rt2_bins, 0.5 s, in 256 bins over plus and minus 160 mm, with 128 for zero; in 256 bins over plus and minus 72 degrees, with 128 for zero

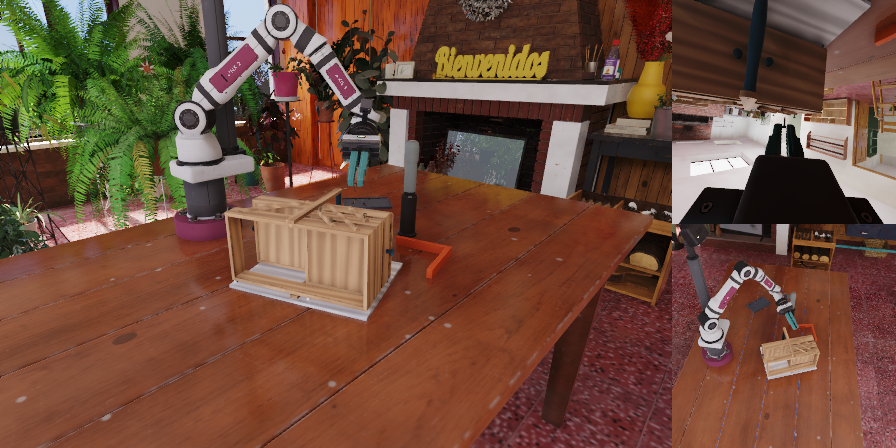R 428 113 192, 57 -73 -37, 79 62 -2, 6. Camera 954 -446 395, -67 65 -36, 69 72 -1

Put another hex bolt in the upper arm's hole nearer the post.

0 129 126 127 127 126 127 255
